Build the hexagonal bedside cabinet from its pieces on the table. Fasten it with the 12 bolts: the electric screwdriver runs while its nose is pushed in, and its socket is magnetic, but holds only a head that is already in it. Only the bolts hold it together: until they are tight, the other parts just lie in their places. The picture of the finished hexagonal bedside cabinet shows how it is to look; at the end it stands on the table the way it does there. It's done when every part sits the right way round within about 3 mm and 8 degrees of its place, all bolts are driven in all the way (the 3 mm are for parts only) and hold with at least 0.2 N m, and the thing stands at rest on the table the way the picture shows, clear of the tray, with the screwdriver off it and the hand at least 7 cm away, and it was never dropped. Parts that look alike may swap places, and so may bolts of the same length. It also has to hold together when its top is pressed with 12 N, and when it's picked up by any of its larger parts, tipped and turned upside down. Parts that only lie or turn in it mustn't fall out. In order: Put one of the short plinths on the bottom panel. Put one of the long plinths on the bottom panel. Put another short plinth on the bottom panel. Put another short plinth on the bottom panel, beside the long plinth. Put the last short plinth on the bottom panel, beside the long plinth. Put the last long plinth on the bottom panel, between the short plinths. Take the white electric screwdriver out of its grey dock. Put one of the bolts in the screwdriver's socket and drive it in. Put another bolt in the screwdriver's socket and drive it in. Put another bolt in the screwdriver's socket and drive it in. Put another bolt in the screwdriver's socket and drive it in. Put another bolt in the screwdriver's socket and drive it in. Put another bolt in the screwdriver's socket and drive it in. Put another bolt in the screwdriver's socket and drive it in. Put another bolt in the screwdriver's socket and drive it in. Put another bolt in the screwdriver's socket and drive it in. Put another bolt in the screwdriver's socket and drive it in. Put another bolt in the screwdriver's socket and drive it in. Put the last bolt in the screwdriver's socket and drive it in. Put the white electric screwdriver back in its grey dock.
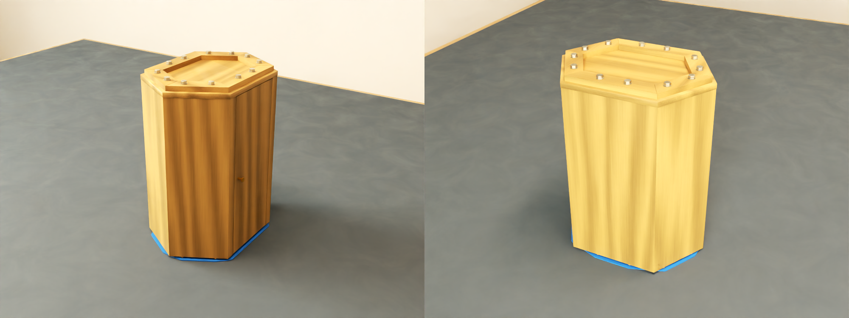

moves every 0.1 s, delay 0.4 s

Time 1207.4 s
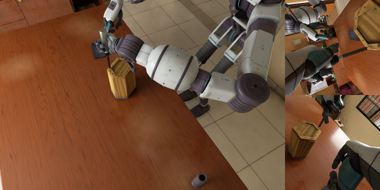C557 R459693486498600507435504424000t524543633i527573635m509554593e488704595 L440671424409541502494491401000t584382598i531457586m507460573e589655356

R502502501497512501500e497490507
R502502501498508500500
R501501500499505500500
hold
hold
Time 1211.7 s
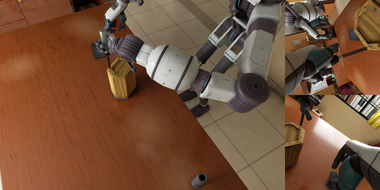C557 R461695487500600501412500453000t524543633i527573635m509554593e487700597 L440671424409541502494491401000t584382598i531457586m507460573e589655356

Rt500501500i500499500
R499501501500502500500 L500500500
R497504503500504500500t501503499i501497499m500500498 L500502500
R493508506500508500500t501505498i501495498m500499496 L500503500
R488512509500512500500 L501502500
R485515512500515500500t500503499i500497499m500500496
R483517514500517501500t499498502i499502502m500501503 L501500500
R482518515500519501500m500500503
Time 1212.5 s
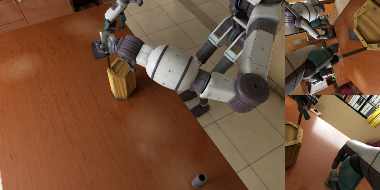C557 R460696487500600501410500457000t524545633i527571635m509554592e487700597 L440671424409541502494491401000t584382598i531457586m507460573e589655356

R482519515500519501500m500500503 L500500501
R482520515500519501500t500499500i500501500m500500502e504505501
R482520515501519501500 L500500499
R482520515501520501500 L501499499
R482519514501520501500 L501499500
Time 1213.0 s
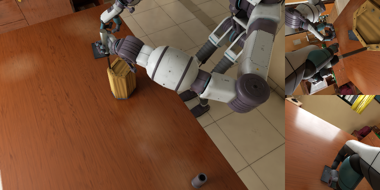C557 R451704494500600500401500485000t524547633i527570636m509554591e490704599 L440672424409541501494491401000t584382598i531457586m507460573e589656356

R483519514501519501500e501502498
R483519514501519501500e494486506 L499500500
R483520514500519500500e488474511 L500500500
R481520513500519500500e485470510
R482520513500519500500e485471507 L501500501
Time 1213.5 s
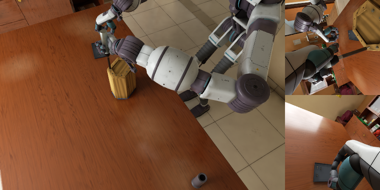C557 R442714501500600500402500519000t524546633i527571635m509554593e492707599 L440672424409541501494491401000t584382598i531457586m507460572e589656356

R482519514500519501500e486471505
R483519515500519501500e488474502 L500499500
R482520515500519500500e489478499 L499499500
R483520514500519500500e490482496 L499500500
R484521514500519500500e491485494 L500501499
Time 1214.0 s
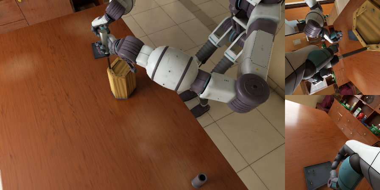C557 R433725508500600501414499551000t524546633i527571635m509554593e487697602 L440672424409541501494491401000t584382598i531457586m507460573e589656356

R484521513500519501500e492488492 L502499499
R485521511500518501500e493492490 L502499500
R488519508500515500500 L501499501
R492517507500512500500e497501491 L499500502
R495513505500508500500 L499500501
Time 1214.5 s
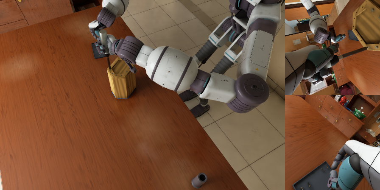C557 R424736516499600501436499577000t524546633i527571635m509554593e481686602 L440672424409541501494491401000t584382598i531457586m507460573e589656356

R497508503e497495497
R499504501500501500500 L500500499
L501500500
hold
hold
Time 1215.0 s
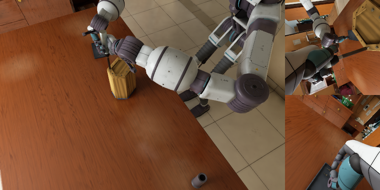C557 R419745519500600502455499589000t524546633i527571635m509554593e479685598 L440673425409541501494491401000t584383598i531457586m507460573e589656356

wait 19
L500501500
L500504500
L500507500
L500508500
L500509500
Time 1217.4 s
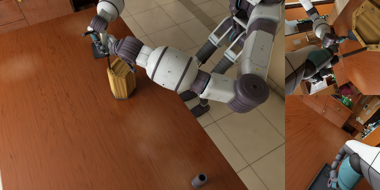C557 R419745520500600502455498589000t524546633i527571635m509554593e479684598 L440673425409541502494491401000t584383598i531457586m507460573e589656356

L500506500
hold
hold
L500505500
hold
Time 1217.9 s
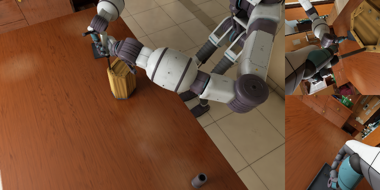C557 R419745520500600502455498589000t524546633i527571635m509554593e479684598 L440675425409542501494491401000t584383598i531458586m507460572e589657356

hold
hold
hold
Le501516502
L500505500
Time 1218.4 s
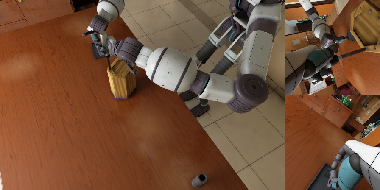C557 R419745520500600502455498589000t524546633i527571635m509554593e479684598 L440675425409542501494491401000t584383598i531458586m507460572e589657356

R499503499
R497506498
R496512497500501500500
R495517496
R496518496 L500505500
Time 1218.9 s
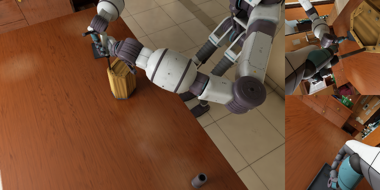C557 R419745520500600502455498589000t524546633i527571635m509554593e479684598 L440675424409542502494491401000t584383598i531458586m507460572e589660357

R497515498
R498511500e500501498
R499507500
R499503500 L500505500
hold
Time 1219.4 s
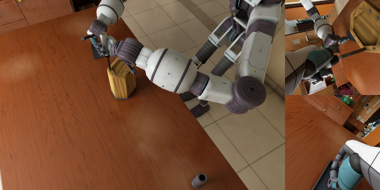C557 R417752518500600502456498590000t524546633i527571635m509554593e479687595 L440675424409542501494491401000t584383598i531458586m507460572e589660357

R500501500
hold
hold
L500505500
hold
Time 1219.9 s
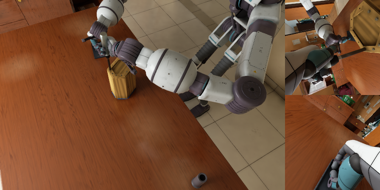C557 R417755518499600502456498590000t524546633i527571635m509554593e479687594 L440676425409542501494491401000t584383598i531458586m507460572e589660357

hold
R500502500
hold
R500503500t500502500i500498501 L500505500
Rt500505500i500496501
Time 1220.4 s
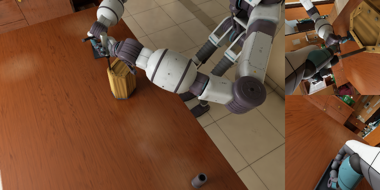C557 R417755518499600501456498590000t524546633i527571635m509554593e479687594 L440676425409542501494491401000t584383598i531458586m507460572e589660357

Ri500496501
R500502499t500499500i500500501
Rt500502498i500498499m500500498
Rt501503498i501497499m500500496 L500505500
Rt501504499i501497499 L500505500
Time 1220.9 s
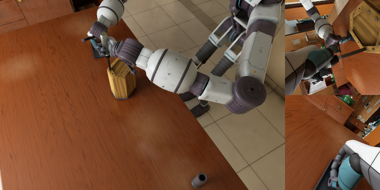C557 R417755519499600501456498590000t524549633i528567635m509554593e479687594 L440676425409542501494491401000t584383598i531458586m507460572e589661357

Rt501504499i501497499m500500496
Rm500500496
R499503499i500497498m500500496 Li501499494
Rm500500496 L500505500
Rt500502499i500498499m500500496
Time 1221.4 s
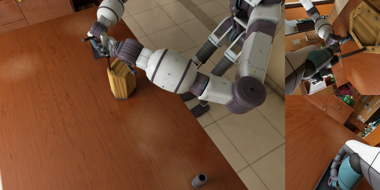C557 R417755518499600501456498590000t524550633i528566635m509554589e479687594 L440676424409542501494491401000t584382598i531458586m507461572e589661357

R500502500
Rm500501499
hold
hold
Rm500500501
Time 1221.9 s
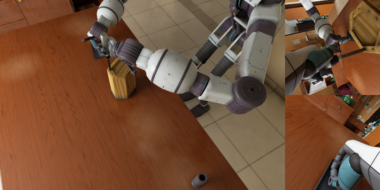C557 R417755518499600501456498590000t524550633i528566634m509554583e479687594 L440676424409542501494491401000t584383598i531458586m507461572e589661357

Re520546493
hold
hold
hold
hold
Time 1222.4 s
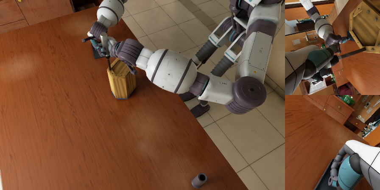C557 R417755518499600502456498590000t524550633i528566635m509555583e479687594 L440676424409542501494491401000t584383598i531458586m507461572e589661357

hold
hold
hold
hold
hold
hold
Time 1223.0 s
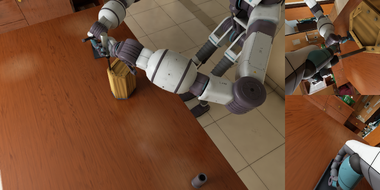C557 R417755518499600502456498590000t524550633i528566634m509555583e484699593 L440676424409542502494491401000t584383598i531458586m507461572e589661357

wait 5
L499505499501500500500
R499500500 L499505496504500500500
R499498500e497494500 L499505491509500500500
R499494500e495489502 L499505485514500500500
R501490500e493485504 L499505480518500500500
R504487501e492482506 L500507478520500500500
R504485502e492478507 L499507478520500501500
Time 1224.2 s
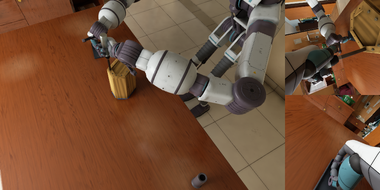C557 R417755518500600502456498590000t524550633i528566634m509555583e484699593 L440676423409542503494495400000t584383598i531458586m507461572e589662357

R504485502e493478506 L499507481518500501500
R503487502e494482505 L500507484515500501500
R503491502 L500503490509500501500
R502495502e497493502 L500499494504500500500
L499494498
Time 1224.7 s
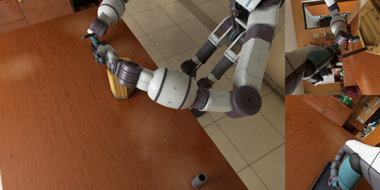C557 R418749519499600502456498590000t524550633i528566635m509555583e481691595 L439677414410540516495526404000t584383598i531458586m507461572e593676359

L500492498
L500492499
L501494499
L500497500500500500500
hold
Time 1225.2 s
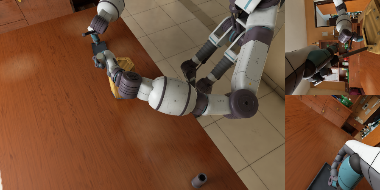C557 R419746520499600502456498590000t524550633i528566635m509555583e479685597 L439677410410538521495538407000t585383598i531458586m507461572e594683361

L500500500
hold
hold
hold
hold
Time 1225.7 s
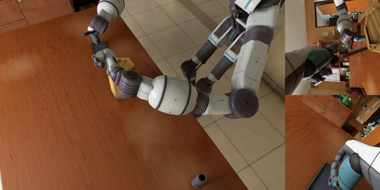C557 R419746520500600502456498590000t524550633i528566635m509555583e479685597 L439675410410537521494537407000t585383598i531458586m507460572e594682361

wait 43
R500499500 L501498500
R500498500500498498500e497493501 L501494501500500500500
R500496500500495495500e495485502 L501489505500499501500
R499494500500492493500i501497499 L502483512501499503500
R499492500499489491500e497485505 L502478523502499505500
R499491500499486489500 L501477535502498507500
R499489500499485488500 L500477545502498508500
R499490498499484488500 L501481552503498509500
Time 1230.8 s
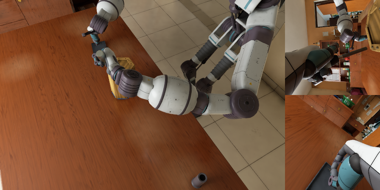C557 R419745520503600502453500588000t524550633i528566635m509555583e478682598 L439673410409536520494538408000t585383598i531458586m507460572e594682361

R499490498499484489500i500498498 L501486554503498509500
R500489497499484489500 L500492552503498509500
R500489497498484489500 L499496546503498508500
R500490497498484489500 L498503539502499507500
R500490497498484489500 L498505530502499506500
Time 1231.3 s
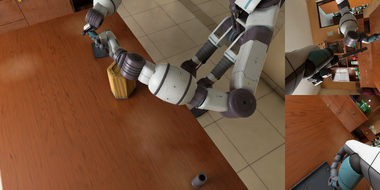C557 R420740519523597504432512573000t524550633i529566635m509555583e477675600 L439661432404522518492541409000t585383598i531458586m507460572e591685363

R501490497498483490500e497490501 L498507523501499504500
R502490497498483490500 L498507515
R502490496497483491500 L499505508500500501500
R502490495497483491500 L500503503
R502491495497483491500 L500501501
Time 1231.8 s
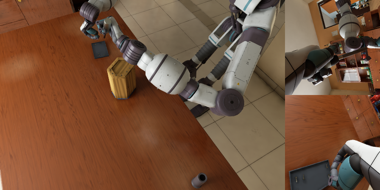C557 R420735518538592510419527553000t524550633i528566634m509555583e476672600 L438660451402510516490543410000t585383598i531458586m507460572e586693369

R502490495497483491500
R502490495497483491500
R502491496496483492500t501502500 L500500500
R503491496496483493500e499494500
R504491496496482493500
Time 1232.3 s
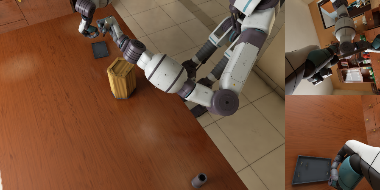C557 R422730516548585520413543525000t524550633i528566634m509555583e475669600 L438663455401507515489543411000t585383598i531458586m507460572e584698372

R505491495496482493500
R505492494496482493500
R504490494495482493500
R503490494495482494500
R504491495495483494500
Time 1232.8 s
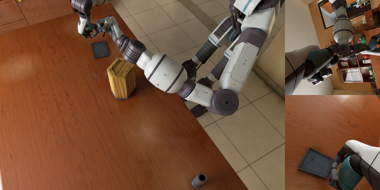C557 R423725514551580531417556495000t524551633i528566635m509555583e474667599 L437662455401507515489543411000t585383598i531458586m507460572e584698373

R504491495495483495500
R505491494495482495500e498495499
R505491494495481495500
R505491494494482495500
R505491495494482496500
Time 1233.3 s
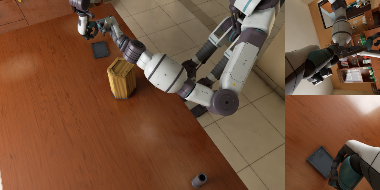C557 R425720512549577542431563465000t524551633i528566635m509555583e474666598 L437663455401507515489543411000t585383598i531458586m507460572e584698373

R505491495494482496500
R505491495494482497500
R506491494493482497500
R507491495493482497500
R507491495493482497500
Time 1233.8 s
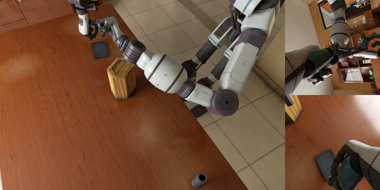C557 R427716509540578549452563439000t524551633i528566635m509555583e473665597 L437663455401507515489543411000t585383598i531458586m507460572e584698372

R506491495493482498500
R506491495493482498500e500497502
R507491495493483499500
R507491495492483499500
R507492495492482499500
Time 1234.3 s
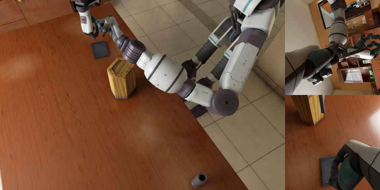C557 R430711507527582551478556420000t524551633i528566635m509555583e473665597 L437663455401507515489543411000t585383598i531458586m507460572e584698372

R507491496492482500500
R507492495492483500500
R506491495491483501500
R506492494491483501500
R507491495491483501500
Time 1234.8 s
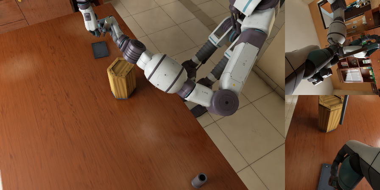C557 R432707504512588545507545411000t524551633i528566635m509555583e473665599 L437663455401507515489543411000t585383598i531458586m507460572e584698372

R507491494491483501500
R506492495491483502500e502499504
R506492495491483503500
R506492495490483503500
R507494494490484503500
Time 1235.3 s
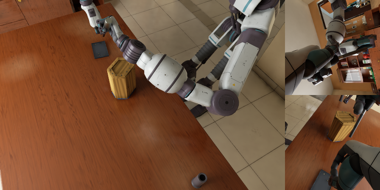C557 R435703500498594533534531411000t524551633i528566635m509555583e474666601 L437663455401507515489543411000t585383598i531458586m507460572e584698372

R506493494490484504500e503510503
R506493494490484504500
R506494494490484504500
R505493495489484505500
R507494495489484505500
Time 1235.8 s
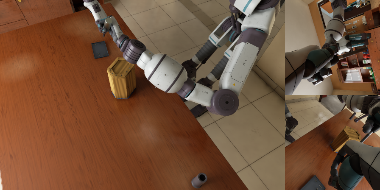C557 R438699497486598514558519421000t524551633i528566635m509555583e476667603 L437663455401507515489543411000t585383598i531458586m507460572e584698373

R507494495489485505500
R506495494489485505500
R505495494489486506500
R506495494488486507500
R506495494488486507500
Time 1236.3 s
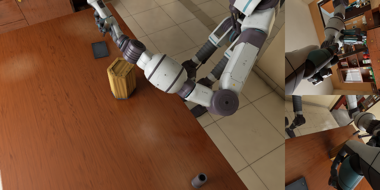C557 R441695493477597490578512438000t524551633i528566635m509555583e478671605 L437663455401507516489543411000t585383598i531458586m507460572e584698372

R505496494488486507500
R504497493488486507500e505505506
R504499492488487508500
R503499491488487508500
R503501491488487509500
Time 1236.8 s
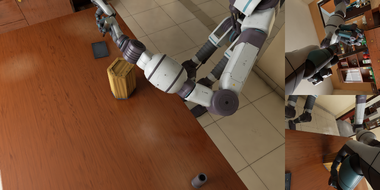C557 R443692488473589464590511458000t524551633i528566635m509555583e480674609 L437663455401507516489543411000t585383598i531458586m507460572e584698372

R502502491488488509500
R501503491488489509500
R500505491489491507500
R498506492491493506500
R498506494494495504500
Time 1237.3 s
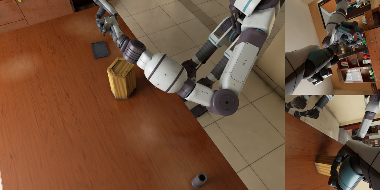C557 R445691483473575439596517478000t524551633i528566635m509555583e483678611 L437663455401507515489543411000t585383598i532458586m507460572e584698373

R499504495
R499502497499499501500
hold
R500500500
hold
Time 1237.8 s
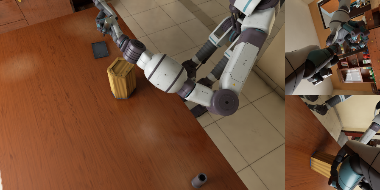C557 R445693478475560424596525488000t524551633i528566635m509555583e485684611 L437663455401507515489543411000t585383598i532458586m507460572e584698373

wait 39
R499500499
R498501496500499500500
R496501494500498499500
R495502492501498499500
R496501493501498499500
